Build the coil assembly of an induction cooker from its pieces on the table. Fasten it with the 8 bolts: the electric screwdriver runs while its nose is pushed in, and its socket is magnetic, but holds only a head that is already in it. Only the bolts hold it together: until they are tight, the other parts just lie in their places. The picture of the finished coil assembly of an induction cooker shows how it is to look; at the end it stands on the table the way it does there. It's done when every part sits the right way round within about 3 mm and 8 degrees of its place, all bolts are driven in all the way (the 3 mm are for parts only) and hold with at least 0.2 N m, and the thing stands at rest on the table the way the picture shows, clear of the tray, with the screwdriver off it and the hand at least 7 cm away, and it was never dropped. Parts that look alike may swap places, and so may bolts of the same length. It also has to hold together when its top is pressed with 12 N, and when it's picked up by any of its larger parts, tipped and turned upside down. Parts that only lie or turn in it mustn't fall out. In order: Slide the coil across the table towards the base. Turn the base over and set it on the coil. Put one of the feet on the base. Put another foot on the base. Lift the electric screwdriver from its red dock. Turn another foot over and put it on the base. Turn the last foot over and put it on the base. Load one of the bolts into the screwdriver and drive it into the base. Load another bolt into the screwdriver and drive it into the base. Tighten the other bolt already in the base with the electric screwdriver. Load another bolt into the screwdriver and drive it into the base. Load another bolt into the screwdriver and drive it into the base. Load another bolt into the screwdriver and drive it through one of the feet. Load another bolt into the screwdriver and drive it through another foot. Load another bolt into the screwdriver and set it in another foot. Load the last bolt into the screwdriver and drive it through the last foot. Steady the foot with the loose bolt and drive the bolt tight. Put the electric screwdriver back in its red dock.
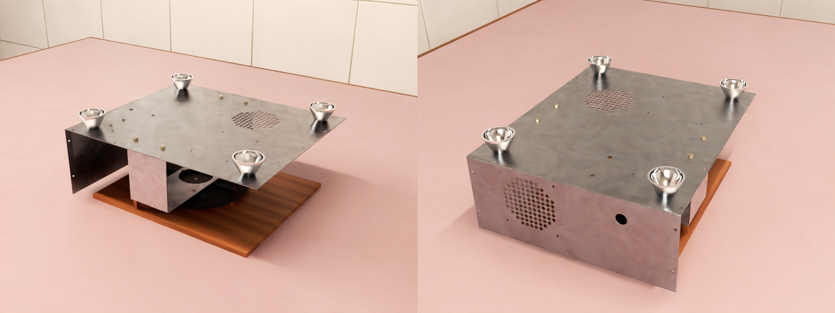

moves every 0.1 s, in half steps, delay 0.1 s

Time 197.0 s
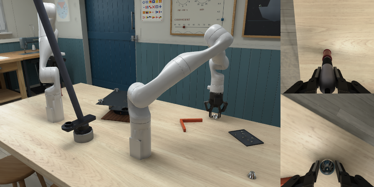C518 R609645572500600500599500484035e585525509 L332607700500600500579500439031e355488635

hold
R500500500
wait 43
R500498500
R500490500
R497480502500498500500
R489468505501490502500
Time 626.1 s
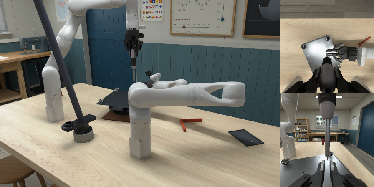C518 R491603604421509560560500580012e602585495 L489554606501600500580500439031e411486606

R531496478503500498500 L520506520
R544498465506500495500 L529512533
R561500455510498490500 L537516545
R576502445515496484500e500472408 L543518553
R585508443521496478500 L542520551
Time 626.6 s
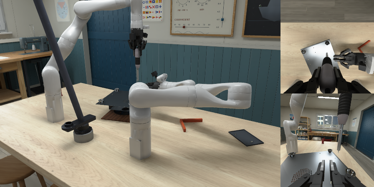C518 R504603594421510560559490580012e603581477 L497557615500600500579500439031e420492610

R585514443524496472500 L533522543
R585520443525494470500 L524526530
R587520442523492471500 L516526518
R587520442522492469500 L507528510
R585520441519492469500e481480437 L502528503
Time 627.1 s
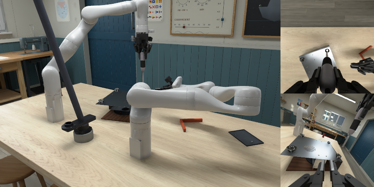C518 R527607579422518560549458576012e599579454 L503565622500600500580500439031e426498614

R585522441516490468500 L501526502
R588522441515490467500 L500522500
R589520443513490466500 L499518498
R586520442510490466500 L500510500
R586522442507490465500 L500502500
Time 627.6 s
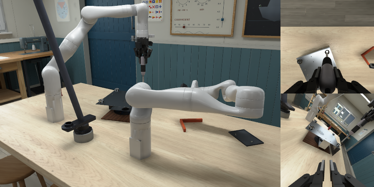C518 R550613562425533557527436572012e594573440 L503571623500600500580500439031e425497615

R589522443505488466500 L500500500
R589520443503488466500
R588520444500488466500
R588520441497488465500
R587520439494486465500
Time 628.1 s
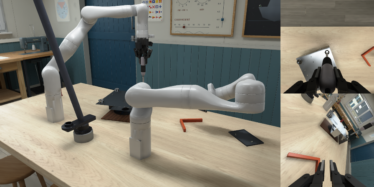C518 R573619546433554551499431572012e591565436 L503571623500600500580500439031e425497615

R587518439493486463500
R588520441490488463500
R590522440486488463500
R590522440484488465500
R589522443483488463500
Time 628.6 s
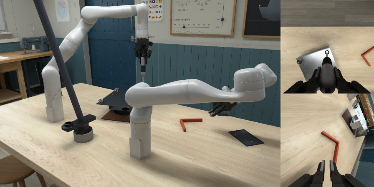C518 R596624530449577538470442576012e590555436 L503571623500600500580500439031e425497615

R589524445480490462500
R590520447477490462500
R590520444476490460500
R591520441473492460500e492460516
R586520442473494460500
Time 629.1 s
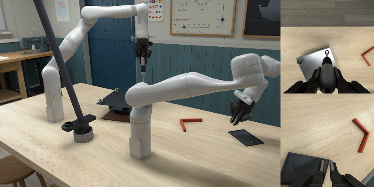C518 R620630514476595518448472581012e588544440 L503571623500600500580500439031e425497615

R577522449476494463500
R564526456478496469500
R545530470484496477500
R528528484489498485496
R515524494494500492500
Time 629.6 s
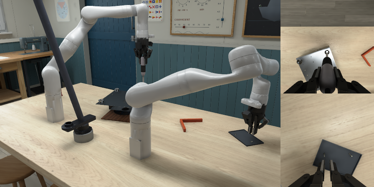C518 R634637503498600501442498581012e587539443 L503571623500600500580500439031e425497615

R506518501
R500512500
hold
hold
hold
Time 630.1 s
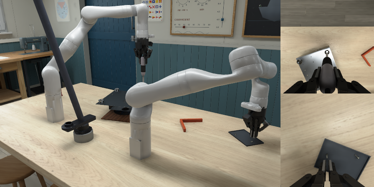C518 R635640504500600500442500582006e588540444 L503571623500600500580500439031e425497615

hold
hold
hold
hold
hold
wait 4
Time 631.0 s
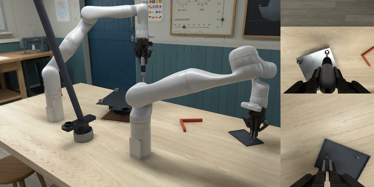C518 R635640504500600500442500582006e588540444 L503571623500600500580500439031e425497615

hold
hold
hold
hold
hold
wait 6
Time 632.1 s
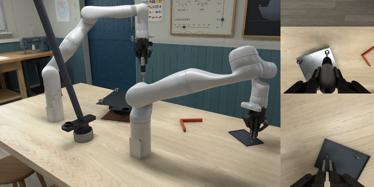C518 R635640504500600500442500582006e588540444 L503571623500600500580500439031e425497615

hold
hold
hold
hold
hold
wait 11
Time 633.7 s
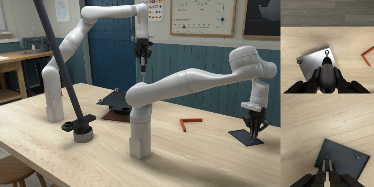C518 R635640504500600500442500582006e588540444 L503571623500600500580500439031e425497615

hold
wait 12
R500504500500498500500 L500502500
R500508500500496500500 L500508500
R499516498500496500500e503516493 L500516500
R499518498500494500500 L500520500
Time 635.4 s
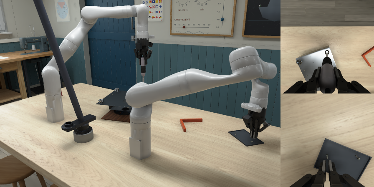C518 R635642504500600500440500580006e588542443 L503573622500600500580500439031e425497615

R499520498500494500500 L502518499
R502518499 L500514497
R500514500 L499510498
R500508500 L500506500
R500504500 L501502502e500504510
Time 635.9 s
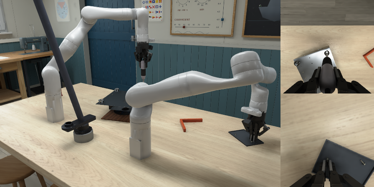C518 R635646503500600500438500579006e589544443 L503577622500600500580500439031e425497615

L500502500
L498504501
R500500500500500500495 L500504500
L500502500
L499502498
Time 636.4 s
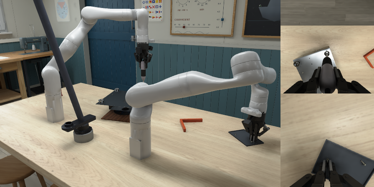C518 R635646503500600500438500579002e589545443 L503578622500600500580500439031e425498617

hold
L500502500
hold
hold
hold
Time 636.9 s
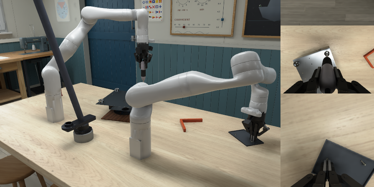C518 R635646503500600500438500579001e589545443 L503578622500600500580500439031e425498617

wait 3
L500500500
L500496500
L500494500
L500492500
hold
L502496499
L500500500
hold
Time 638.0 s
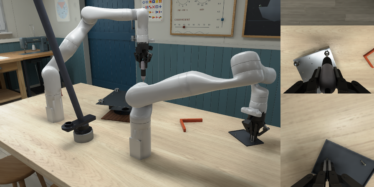C518 R635646503500600500438500579001e589545443 L503577622500600500580500439031e425498617

L498502501
L500500500
L500502500
hold
L500500500
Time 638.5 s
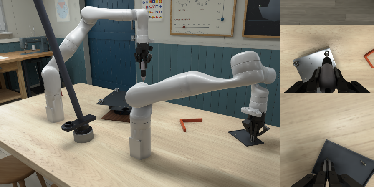C518 R635646503500600500438500579001e589545443 L503578622500600500580500439031e425498617

hold
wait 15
R500496500500500500505 L500500500
R500490500
R497480502 L500500500
R489472508501502502500 L500500500
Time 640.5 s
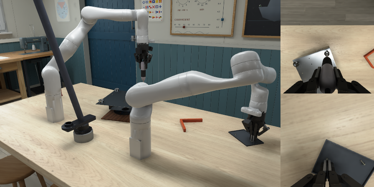C518 R635644503500600500438500579002e589543443 L503579622500600500580500439031e425498617

R474466519505508506500
R459464532508512511500 L499500498
R440466543510516517500e496492498
R422472552511520522500 L500500497
R412476556513522525500 L503498498
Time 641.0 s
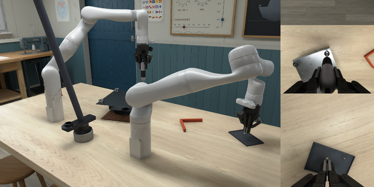C518 R621635513489599508449488585002e587539443 L503579622500600500580500439031e424498617

R410474560513524525500 L504498499
R411474562512524526500 L502500503
R411476565513522528500e502508496 L499500506
R408478564513522528500 L497500502
R409478561511522529500 L496498498
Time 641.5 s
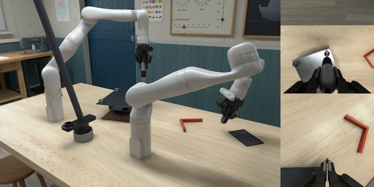C518 R600629528472594521471471591002e587538442 L503580622500600500580500439031e425498617

R411476565510522530500 L496498495
R412478566508522531500e511518505 L499498496
R412480566507520530500 L503500498
R413478563507520530500 L506500501
R413478563508518531500 L501500504
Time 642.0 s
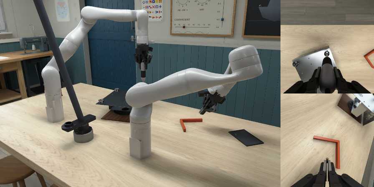C518 R576623545454582534498461592002e589540445 L503580622500600500580500439031e425498617

R413478561506518532500 L497500507
R413478561505518534500 L495500504
R414476562505518534500
R414476562505516534500 L498500497
R414476562502516533500 L501502494
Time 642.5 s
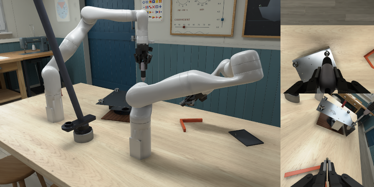C518 R553617561439565545525462589002e593546449 L503580622500600500580500439031e424497617

R411476562502514533500 L502502496
R411474562503514535500 L504502499
R413472561501514536500
R413474561501512536500 L501500502
R411476562501510536500 L498502501
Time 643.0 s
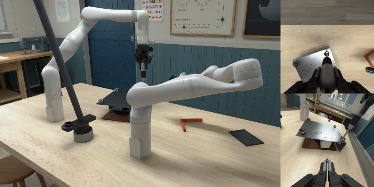C518 R528609579427542554548474584002e598557460 L503580622500600500580500439031e425498617

R410476563500510537500 L500506500
R410476563499508536500 L501508502
R411476562499508536500 L501510502
R414480558499506533500 L498510501
R418486554501506529500 L498510501
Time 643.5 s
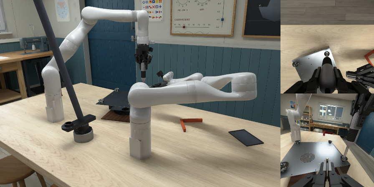C518 R504603595421518559558493581002e603576479 L503580622500600500580500439031e425498617

R428494547501504522500
R445502540499504513500
R464506529500502507500
R477506516 L501510502
R490506510
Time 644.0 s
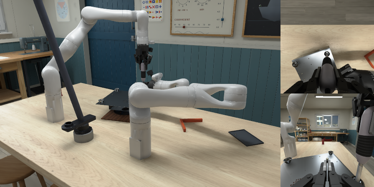C518 R492603604421509560560500580002e602589493 L503580622500600500580500439031e425498617

hold
R500502503
hold
hold
hold
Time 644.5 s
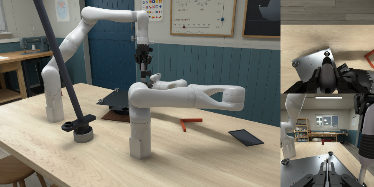C518 R491603605421509560561500580002e602589494 L503581622500600500580500439031e425498617

hold
L500508500
hold
hold
L500508500
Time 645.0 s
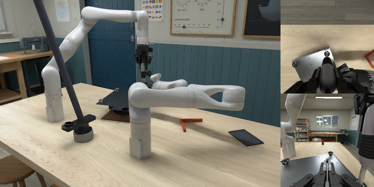C518 R491603605421509560561500580002e602589494 L503581622500600500580500439031e425498617

hold
hold
hold
hold
hold
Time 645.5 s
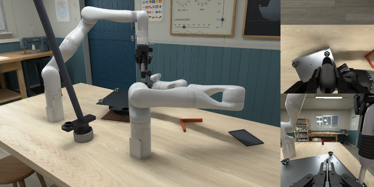C518 R491603605421509560561500580002e602589494 L503581622500600500580500439031e425498617

hold
hold
L500508500
hold
hold
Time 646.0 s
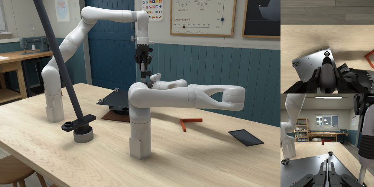C518 R491603605421509560561500580002e602589494 L503581622500600500580500439031e425498617

L500508500
hold
hold
hold
hold
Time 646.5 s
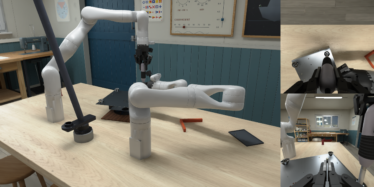C518 R491603605421509560561500580002e602589494 L503581622500600500580500439031e425498617

hold
L500510500
hold
hold
hold
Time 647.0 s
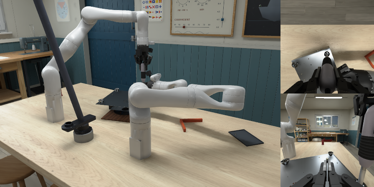C518 R491603605421509560561500580002e602589494 L503581622500600500580500439031e425498617

L500508503
hold
hold
L500510500
hold
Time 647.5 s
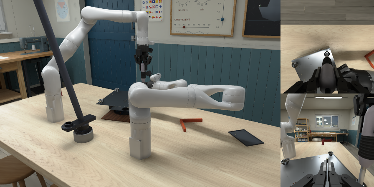C518 R491603605421509560561500580002e602589494 L503581622500600500580500439031e425498617

hold
hold
hold
hold
hold
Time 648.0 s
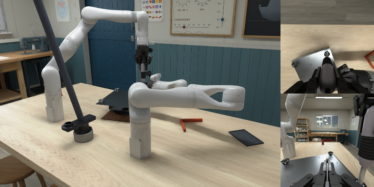C518 R491603605421509560561500580002e602589494 L503581622500600500580500440031e425498617

hold
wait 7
L500506500
L500504500
L500498500
L500494500
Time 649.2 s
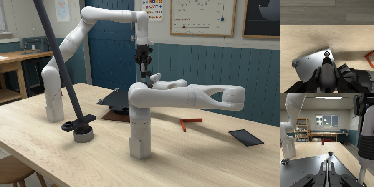C518 R491603605421509560561500580002e602589494 L503581622500600500580500440031e425498617

L502484499
L502472499
L498454494
L490450490
L479442481
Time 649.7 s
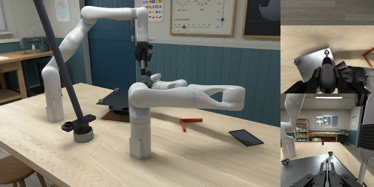C518 R491603605421509560561500580002e602589494 L502573621500600500580500439031e424497615

L469432471
L457430457
L448432449
L443444445
L445458448
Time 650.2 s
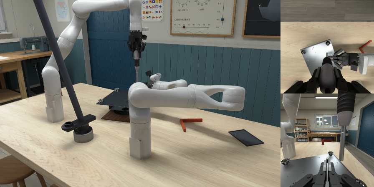C518 R491603605421509560561500580002e602589494 L491556610501600501580500439031e412487608

L455474456
L471486467
L491498481
L506508495
L514510505
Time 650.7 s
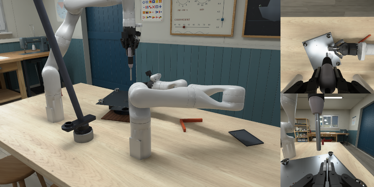C518 R491603605421509560561500580002e602589494 L485554603500600500580500439031e406484604

L515510507
L512506506
L508504504
hold
hold
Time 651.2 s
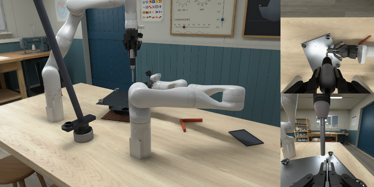C518 R491603605421509560561500580002e602589494 L487556604500600500580500439031e409485605

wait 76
L501500502
L504502505
L506506508
L506506508
L505506506
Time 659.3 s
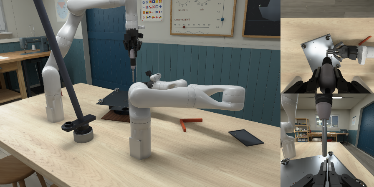C518 R491603605421509560561500580002e602589494 L488557605500600500580500439031e410486606

L502506503
hold
L500502500
R500498500
L498502501
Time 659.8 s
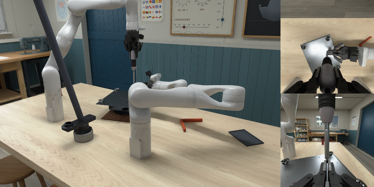C518 R491603605421509560561500580002e602589494 L489558605500600500580500439031e410486606

hold
hold
L500502500
L502502499
hold
hold
